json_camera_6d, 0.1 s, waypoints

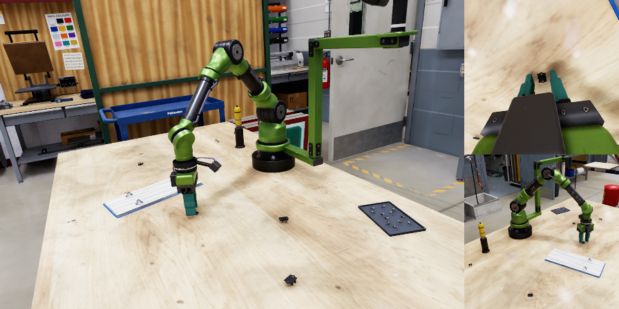R -121 158 943, 8 94 33, -1 -34 94, 35. Camera 473, -8 -94 -33
{"arm": {"position": [-0.121, 0.158, 0.943], "rotation": [-0.997, 0.079, 0.020, -0.008, -0.335, 0.942], "gripper": 0.035}}

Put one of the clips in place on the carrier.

{"arm": {"position": [-0.120, 0.166, 0.946], "rotation": [-0.997, 0.077, 0.024, -0.003, -0.334, 0.942], "gripper": 0.035}}
